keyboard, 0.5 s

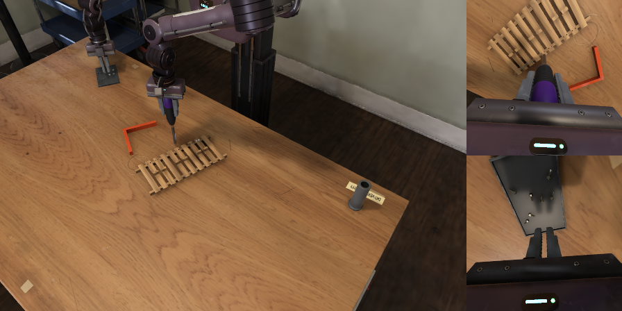R -558 903 1312, 2 99 -17, 98 1 19, 7. L -202 759 867, 0 100 -1, -99 0 12, 31. Base. Camera 964, 1 75 66, 100 -1 0

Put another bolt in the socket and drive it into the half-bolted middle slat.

R> a24 f10 w23 i5 e14 L> x31
